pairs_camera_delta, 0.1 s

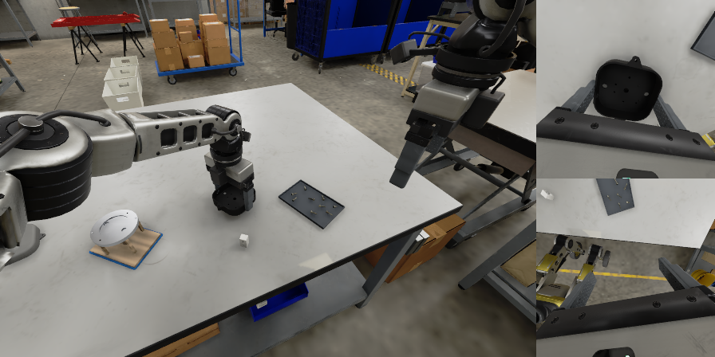R 229 -28 355, 1 75 67, 74 -45 50, 110. L -90 46 600, 1 75 66, 80 40 -45, 94. Base. Head -12 42. Camera 1223, 0 -74 -67

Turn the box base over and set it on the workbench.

R: position x=+0 y=+0 z=+0 | L: position x=-1 y=+4 z=+3 grip=-10 | base forward=+0 left=+0 turn_left=+0.0
